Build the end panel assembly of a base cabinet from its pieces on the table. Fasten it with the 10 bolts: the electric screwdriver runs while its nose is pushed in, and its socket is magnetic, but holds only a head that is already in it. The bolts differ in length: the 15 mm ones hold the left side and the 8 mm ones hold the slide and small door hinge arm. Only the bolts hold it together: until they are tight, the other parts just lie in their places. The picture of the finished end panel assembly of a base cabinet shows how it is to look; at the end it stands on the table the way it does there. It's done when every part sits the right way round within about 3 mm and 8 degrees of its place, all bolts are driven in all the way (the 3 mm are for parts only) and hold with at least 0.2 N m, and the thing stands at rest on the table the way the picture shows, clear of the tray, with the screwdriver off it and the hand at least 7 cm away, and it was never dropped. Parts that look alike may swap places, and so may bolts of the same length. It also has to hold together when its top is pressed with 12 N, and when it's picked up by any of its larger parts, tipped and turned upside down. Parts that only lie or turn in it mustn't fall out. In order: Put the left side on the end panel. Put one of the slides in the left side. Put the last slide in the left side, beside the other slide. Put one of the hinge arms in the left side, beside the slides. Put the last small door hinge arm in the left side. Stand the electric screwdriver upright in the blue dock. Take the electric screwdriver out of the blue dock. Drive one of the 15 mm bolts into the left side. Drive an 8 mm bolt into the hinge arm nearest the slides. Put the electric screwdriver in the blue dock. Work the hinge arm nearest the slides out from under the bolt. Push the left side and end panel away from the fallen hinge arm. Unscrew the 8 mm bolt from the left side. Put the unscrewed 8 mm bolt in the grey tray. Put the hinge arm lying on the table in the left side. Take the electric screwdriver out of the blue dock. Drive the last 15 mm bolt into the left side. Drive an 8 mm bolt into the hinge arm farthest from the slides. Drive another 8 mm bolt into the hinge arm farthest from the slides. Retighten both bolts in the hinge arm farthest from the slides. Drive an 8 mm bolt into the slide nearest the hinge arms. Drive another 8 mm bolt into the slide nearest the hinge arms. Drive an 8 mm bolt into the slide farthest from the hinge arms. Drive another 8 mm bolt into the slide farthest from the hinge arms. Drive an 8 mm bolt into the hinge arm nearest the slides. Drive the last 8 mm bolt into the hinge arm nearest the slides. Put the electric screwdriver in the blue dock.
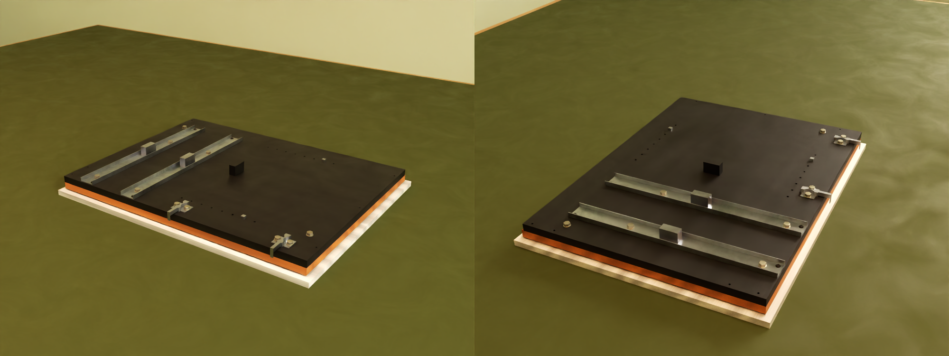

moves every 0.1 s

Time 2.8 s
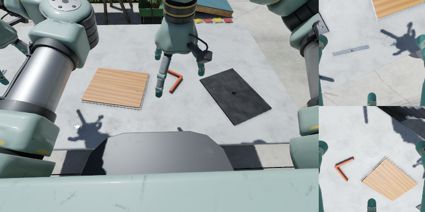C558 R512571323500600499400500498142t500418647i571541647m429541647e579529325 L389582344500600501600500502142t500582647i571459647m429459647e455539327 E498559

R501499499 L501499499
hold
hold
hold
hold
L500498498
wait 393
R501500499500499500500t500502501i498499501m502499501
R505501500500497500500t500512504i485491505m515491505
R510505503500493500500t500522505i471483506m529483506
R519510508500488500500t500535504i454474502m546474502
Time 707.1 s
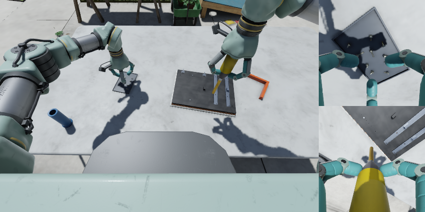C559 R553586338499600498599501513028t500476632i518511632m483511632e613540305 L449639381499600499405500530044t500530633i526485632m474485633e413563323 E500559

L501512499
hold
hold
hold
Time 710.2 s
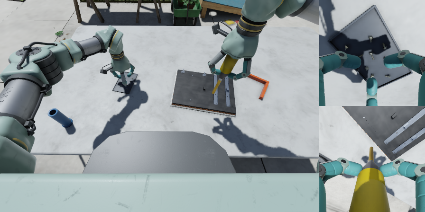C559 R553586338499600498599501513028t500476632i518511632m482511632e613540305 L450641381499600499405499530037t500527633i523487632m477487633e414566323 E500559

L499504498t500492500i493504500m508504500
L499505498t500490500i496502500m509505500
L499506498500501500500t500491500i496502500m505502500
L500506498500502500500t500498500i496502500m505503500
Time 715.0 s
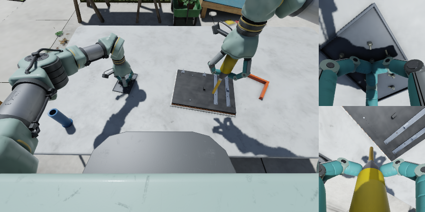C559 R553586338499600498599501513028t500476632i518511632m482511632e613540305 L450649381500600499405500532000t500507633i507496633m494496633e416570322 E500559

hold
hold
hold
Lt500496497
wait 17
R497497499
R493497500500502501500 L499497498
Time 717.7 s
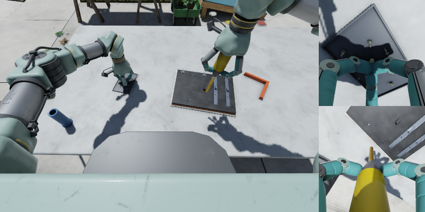C559 R546586341495600497600505506028t500476632i518511632m482511632e610541308 L450646381500600499405500533000t500507633i507496633m494496633e415569322 E500559

R445492514498513509500 L499469498500502499500
R440491515498515510500 L499464496501506498500
R437491516498516510500 L502463494502514496500
R436491516497516511500 L506466491503523494500
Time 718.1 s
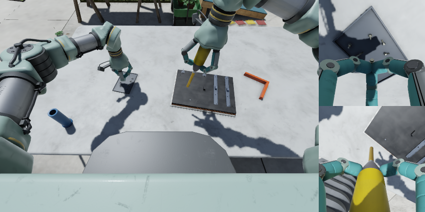C559 R528584346485599496598515490028t500476632i518511632m482511632e599544316 L450636380502600500408502540000t500507633i507496633m494496633e411563322 E500559

R436491516496516511500e452517525 L510472488505534491500
R437492516496516511500 L514479485506545489500
R442493515496515510500 L516485484509552487500
R450493513497513509500 L518489483512557487500
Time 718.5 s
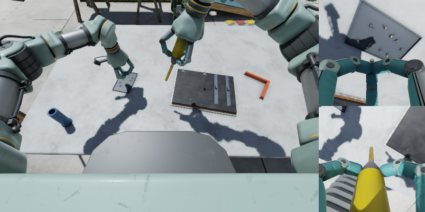C560 R515584348475597495594523475028t500476632i518511632m483511632e589550320 L458632375512599503431506572000t500507633i507496633m494496633e408562318 E500559

R460493509498510507500 L520492482515559486500
R471494506498507505500 L520493482518560486500
R481496503499505503500 L520493482521560487500
L519493482524559487500
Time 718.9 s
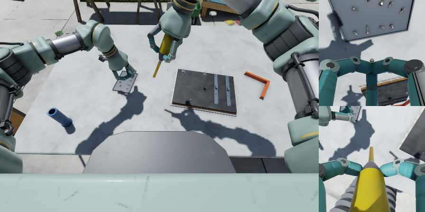C560 R504582351469595495589528465028t500476632i518511632m483511632e581552323 L465630370531595507493495600000t500507633i507496633m494497633e400564314 E500559

L520494482526558488500
L519494482529557488500
L519494482531555489500
L520494482534554489500
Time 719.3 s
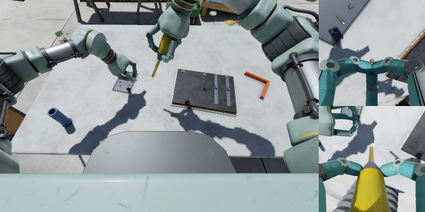C560 R503582352468595496589528464028t500476632i518511632m483511632e580552323 L471628365548587510547465581000t500507633i507496633m494497633e394568310 E500559

L520494481536552489500
L520494481539551490500
L520494481541549490500
L520494481543548491500
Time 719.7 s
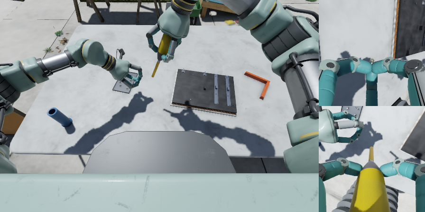C560 R503582352468595496589528464028t500476632i518511632m483511632e580552323 L477626360564576513571436528000t500507633i507496633m494497633e390573305 E500559

L520494482545546491500
L520493482547544491500
L519494482548540492500
L519493483548537492500
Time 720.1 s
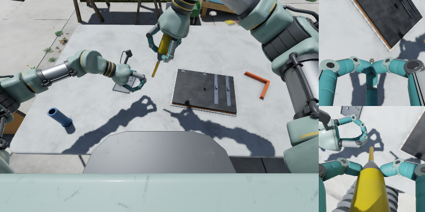C560 R503582352468595496589528464028t500476632i518511632m483511632e580552323 L483625355576563514563432463000t500507633i507496633m494497633e387579300 E500559

L518491484544532493500
L517488487538526494500
L514485490530520495500
L512484493521513497500
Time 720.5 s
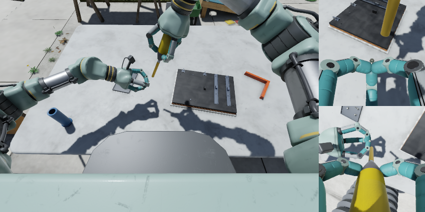C560 R503582352468595496589528464028t500476632i518511632m483511632e580552324 L488622352584553515545449427000t500507633i507496633m494497633e387584297 E500559

L509485495513508498500
L507487497
L505490498
hold
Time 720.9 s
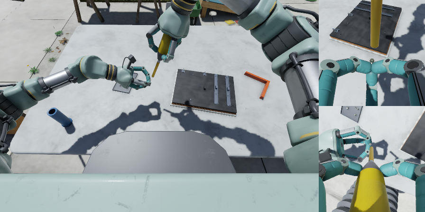C560 R503582352468595496589528464028t500476632i518511632m483511632e580552324 L490618351586550514539457419000t500507633i507496633m494497633e387584297 E500559

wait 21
Rt500520486
hold
hold
hold
hold
hold
hold
hold
hold
hold
hold
hold
hold
hold
Ri474484476
hold
hold
hold
hold
hold
hold
hold
hold
hold
hold
hold
L502497499
L503495499
L504492498499500500500
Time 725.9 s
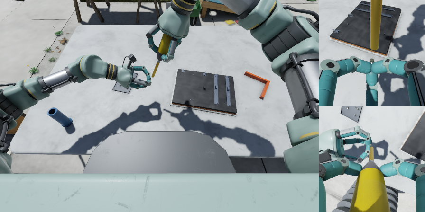C560 R503582352468595496589528464028t500476632i518511632m483511632e580552324 L491617351586550514539457419000t500507633i507496633m494497633e387584297 E500559

L505490498
L505489497
L505489498499499501500
R501498499500499500500 L504490498
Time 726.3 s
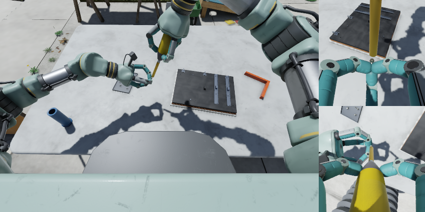C560 R503582352468595496589528464028t500476632i518511632m483511632e580552323 L492614351586550514539456419000t500507633i507496633m494497633e387582298 E500559

R501497499502494501500 L504492498
R500497499506481501500 L503493499500500500500
R500497499512466501500
R500498498516453502500 L502496499
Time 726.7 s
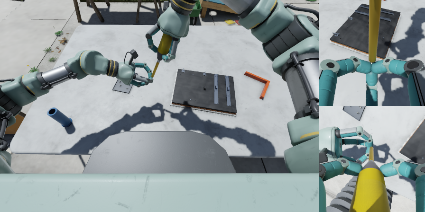C560 R503582352468595496592530474028t500476632i518511632m483511632e580551323 L493613351585550514540455420000t500507633i507496633m494497633e387581299 E500559

R501498498516452502500 L501497498
R501498498510471501500 Lm506504495
R501498498501498500500 Lt500495496i493504495m507504494
R501498499491527499500e496509501 Lm508505494
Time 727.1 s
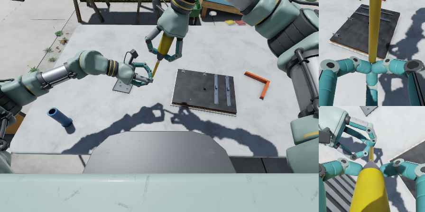C560 R503582352468595496593532517028t500476632i518511632m483511632e581548323 L493612351585550514539455420000t500507633i507496633m494497633e387581299 E500559

R501498499484548499500 L501497499e503500502
R501499499480560498500
R501497498478565498500e494516501
R501498498478567498500 L502498498t500496497i494503496m506504495
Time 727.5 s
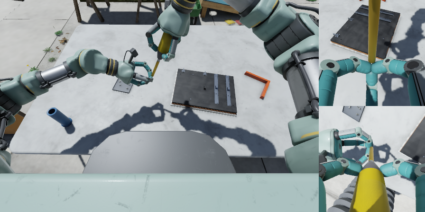C560 R503581352468595496588529462028t500476632i518511632m483511632e580551323 L493611351585550514539455420000t500507633i507496633m495497633e387581299 E500559

R501499497479562498500
R501498498485545498500
R501498499492524499500
R501498499501499500500
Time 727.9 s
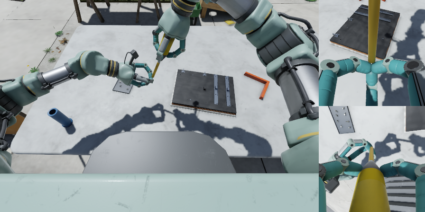C560 R503583352467594496557517420028t500476632i518511632m483511632e579557324 L493613351585550514539455420000t500507633i507496633m495497633e387582299 E500559

R501499499507481501500
R501498498510470501500
R501498498512466501500
R500498498512464501500
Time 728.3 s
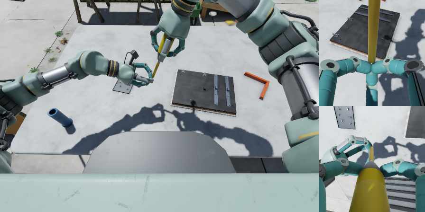C560 R503583352467594496572522434028t500476632i518511632m483511632e580555323 L493613351585550514539455420000t500507633i507496633m495497633e387582299 E500559

R500498499513463501500e500494500
R500499499512463501500
R500499499512465501500
R501499499510470501500 L501498499
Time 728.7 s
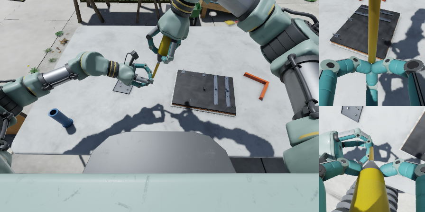C559 R499581354468595496589529465028t500476632i518511632m483511632e576550326 L489611353585550515540455420000t500507633i507496633m494497633e384579300 E500559

R501499499508476501500
R501498499505485501500 Li494504496
hold
hold
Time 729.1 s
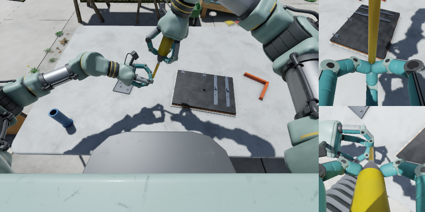C559 R499581354468595495595531491028t500476632i518511632m483511632e577549326 L489611353585550515540455420000t500507633i507496633m494497633e384579300 E500559

hold
hold
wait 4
L501499499
L500501499t500496498i495503497m505503496
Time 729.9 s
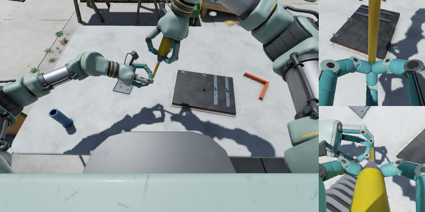C559 R499581354468595495595532492028t500476632i518511632m483511632e577549326 L489611353585550515540455420000t500507633i507496633m494497633e384579300 E500559

L499503499t500497498i496503497m505503497
L498506498m504502497
L497509498
L496512498i496502498
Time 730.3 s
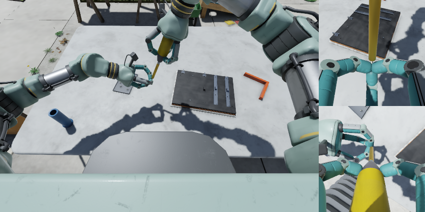C559 R499581354468595495595532492028t500476632i518511632m483511632e577549326 L488613353585550515540456420000t500507633i507496633m494497634e384580299 E500559

L496512498t500497498
Rm526485478 L497509498t500498499i497501498
L499505499
Lm503502498
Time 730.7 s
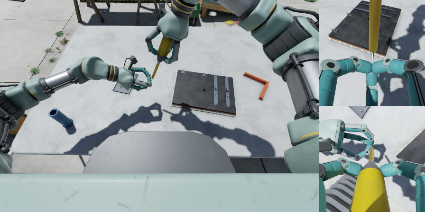C559 R499581354468595495595532492028t500476632i518511632m483511632e577549326 L487616353585550515540455420000t500507633i507496633m494497634e384582298 E500559

hold
hold
L501499498
hold
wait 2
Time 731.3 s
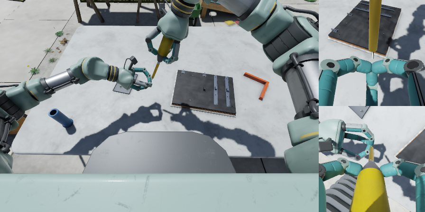C559 R499581354468595495595532492028t500476632i518511632m483511632e577549326 L487616353585550515540455420000t500507633i507496633m494497634e384582298 E500559

hold
hold
hold
hold
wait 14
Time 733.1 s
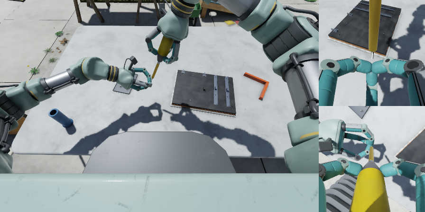C559 R499581354468595495595532492028t500476632i518511632m483511632e577549326 L487616353585550515540455420000t500507633i507496633m494497634e384582298 E500559

hold
hold
hold
Rm526486478
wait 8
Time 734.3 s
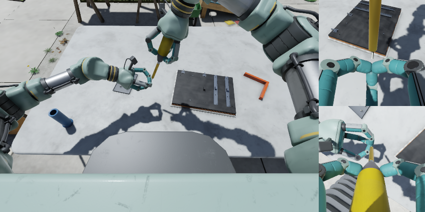C559 R499581354468595495595532492028t500476632i518511632m483511632e577549326 L487616353585550515540455420000t500507633i507496633m494497634e384582298 E500559

hold
hold
hold
hold
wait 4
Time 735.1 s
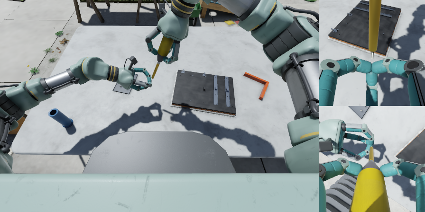C559 R499581354468595495595532492028t500476632i518511632m483511632e577549326 L487616353585550515540455420000t500507633i507496633m494497634e384582298 E500559

hold
hold
hold
hold
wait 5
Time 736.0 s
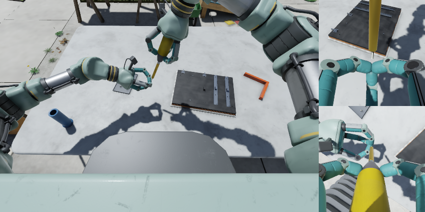C559 R499581354468595495595532492028t500476632i518511632m483511632e577549326 L487616353585550515540455420000t500507633i507496633m494497634e384582298 E500559

hold
hold
hold
Rm526485478
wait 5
Ri473483476
hold
hold
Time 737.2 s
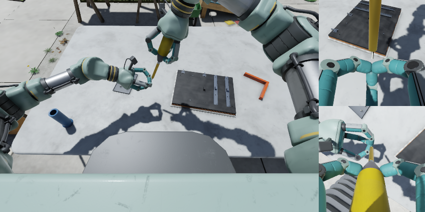C559 R499581354468595495595532492028t500476632i518511632m483511632e577549326 L487616353585550515540455420000t500507633i507496633m494497634e384582298 E500559

hold
hold
hold
hold
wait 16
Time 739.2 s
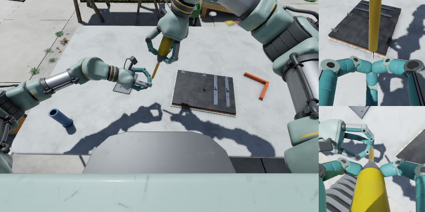C559 R499581354468595495595532492028t500476632i518511632m483511632e577549326 L487616353585550515540455420000t500507633i507496633m494497634e384582298 E500559

hold
Ri473483475
hold
hold
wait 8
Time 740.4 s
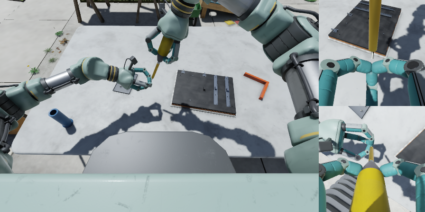C559 R499581354468595495595532492028t500476632i518511632m483511632e577549326 L487616353585550515540455420000t500507633i507496633m494497634e384582298 E500559

hold
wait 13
L500498499t500496497i494503496m506504495
L497498498t500489492i485508488m515509487
L493496498t500482485i477513477m523513475
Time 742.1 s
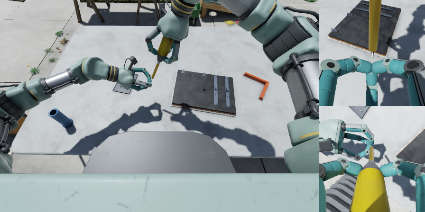C559 R499581354468595495595532492028t500476632i518511632m483511632e577549326 L487616353585550515540455420000t500507633i507496633m494497633e384582298 E500559

R502498498 L487495496t500479481i474515470m526515469
R504499497 L481493495498499500500i475513471
R511500496501499499500 L475493495495497501500t500486488i481510481m519511480
R519502496501498498500 L472493497490494502500t500498497i494503494m506504494
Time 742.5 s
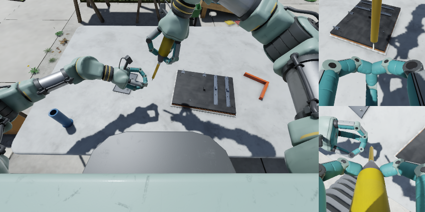C559 R500581353468595495595532492028t500476632i518511632m483511632e578549326 L482615352585550515541454421000t500505632i506497632m495497632e380580295 E500559

R531504495501497497500 L473494499483489503500t500505500i503497500m496498500
R542506494501496496500 L476496502476485503500i504497500m495498500
R554510492501495494500 L480500505469479504500t500506501i505496501m495497500
R561514490502494493500 L484502508464475505500t500505501i504497501m495497500
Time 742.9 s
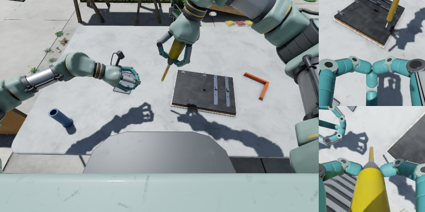C559 R510584352472596496596528496028t500476632i518511632m483511632e586549323 L474614352582556515552441439004t500510632i509495632m491495632e377576294 E500559

R565515489502494493500 L487504509461471506500t500504501i504498501
R565516488502494493500 L488505511460469507500t500504500i503498500m496498500
R566515487502494493500e544503473 L488505511461467507500
R566515486502494493500 L488505510462465507500t500503500i503498500m497498501
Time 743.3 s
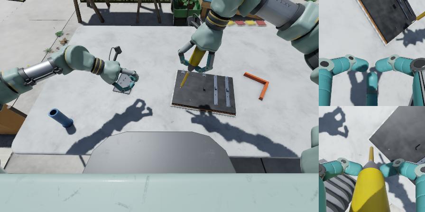C559 R530589349479598496598521503028t500476632i518511632m483511632e600549315 L469616356573567513568428485014t500515633i513493633m487492632e378571297 E500559

R567514487502494493500 L487505510463463507500t500502500m498499500
R567514487501494493500 L487505510464462508500t500503500i503498500m497498500
R567513488501493492500 L487505511465461508500m498499500
R566512488501493492500 L487505511467460508500t500503500i503499500m497498500
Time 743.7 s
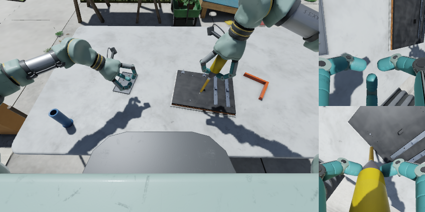C559 R550594346486599497599514509028t500476632i518511632m483511632e613549305 L465619359563577512569438538020t500518633i516491633m484491632e380568301 E500559

R566513488501493492500 L487505511468459508500i502499500m498499500
R564514487501494493500 L487506511470458508500t500503500i503499500m497498500
R561515488501494493500 L488506511471457509500i502499500m498499500
R557516489501495493500 L487506511473456509500t500503500i503498500m497498500
